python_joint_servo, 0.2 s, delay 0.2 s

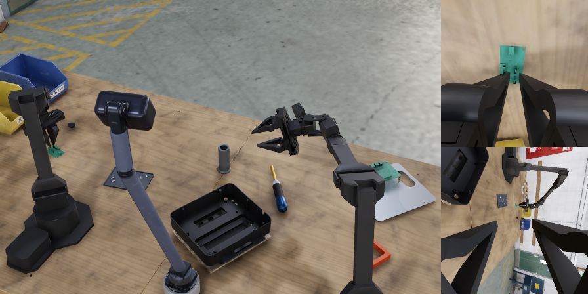R joints 30 21 79 72 73 -5, 407 -55 265, -24 91 -34, -9 33 94, 47. L joints -42 13 111 0 56 34, 342 720 40, 1 0 -100, -97 25 -1, 13. Camera -810 -521 1282, 70 34 -63, 42 -91 -2
right.servo_j([0.526, 0.367, 1.378, 1.254, 1.266, -0.080])
right.gripper.move(0.047)
left.servo_j([-0.727, 0.218, 1.931, 0.006, 0.980, 0.591])
left.gripper.move(0.013)

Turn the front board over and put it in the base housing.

right.gripper.move(0.048)
left.servo_j([-0.727, 0.256, 1.950, 0.007, 0.933, 0.591])
